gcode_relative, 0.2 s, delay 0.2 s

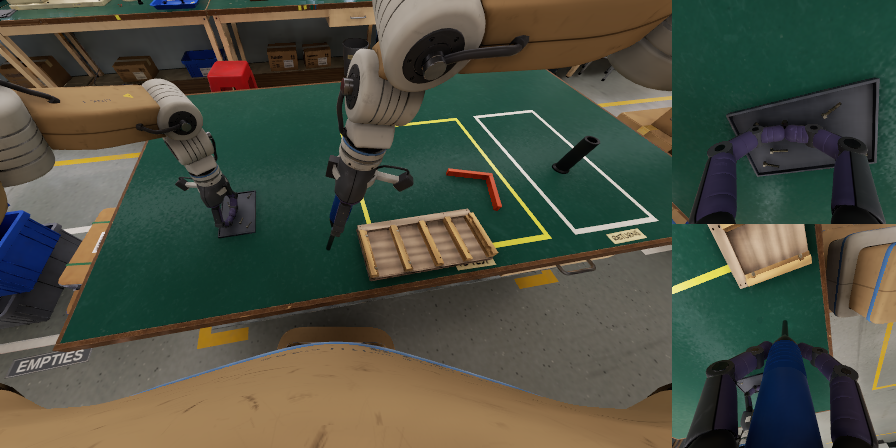R 340 -4 164, -3 19 -98, -98 17 6, 24, tips 0 -20 146, 0 21 147. L 447 288 0, -9 0 -100, 99 -5 -9, 0, tips 0 8 128, 0 -6 129. Base. Head 0 57. Camera 99 1 518, 54 0 -84, 0 -100 0

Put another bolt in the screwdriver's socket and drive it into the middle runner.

T1 G91 G1 X0.0 Y0.0 Z0.0 A0.0 B0.0 C0.0 S9.2
T2 G91 G1 X0.4 Y0.4 Z7.1 A-0.1 B-3.0 C0.0 S0.0
T2 M100 (thumb) 0.0 -1.4 0.0
T2 M100 (index) 0.0 1.3 -0.7
